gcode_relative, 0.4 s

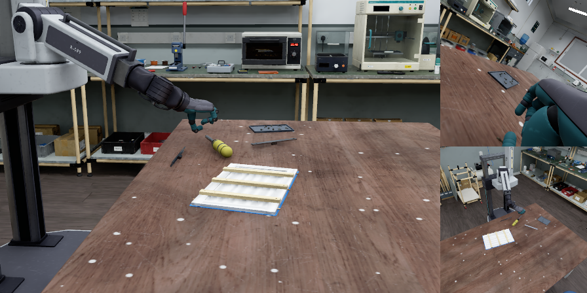R 613 -49 806, 25 28 -93, 79 50 36, 12, tips 17 26 105, 17 70 105, 6 36 87, -8 31 78, -18 32 70. Base. Camera 800 -1617 1165, -9 96 -26, 100 9 0

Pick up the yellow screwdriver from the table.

G91 G1 X8.1 Y-12.4 Z7.7 A-6.6 B5.7 C-2.0 S20.4
M100 (thumb) 0.4 -2.2 0.1
M100 (index) 0.4 1.1 0.3
